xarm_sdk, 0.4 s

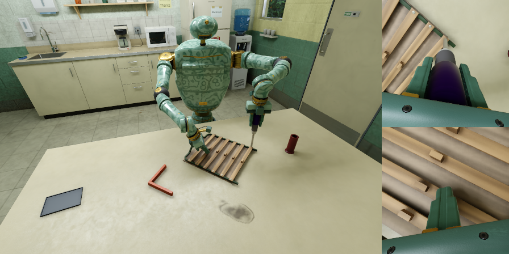R 613 -1 35, -5 50 -86, 99 11 0, 0. L 572 247 176, 0 1 -100, 10 99 1, 36. Base. Camera 1363 -62 692, -83 -2 -55, -1 100 -3
right.set_servo_cartesian([612.9, -1.4, 34.8, -180.0, -30.2, 96.0])
right.set_gripper_position(0)
left.set_servo_cartesian([571.7, 247.0, 175.9, 179.3, -0.2, 174.1])
left.set_gripper_position(279)
base.move(0.0, 0.0, 0.0)

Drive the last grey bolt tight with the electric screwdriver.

right.set_servo_cartesian([612.3, -1.2, 28.4, -179.7, -29.9, 95.9])
left.set_servo_cartesian([572.3, 246.5, 171.0, 179.4, -0.2, 166.3])
left.set_gripper_position(200)
base.move(-0.2, -0.1, 0.0)
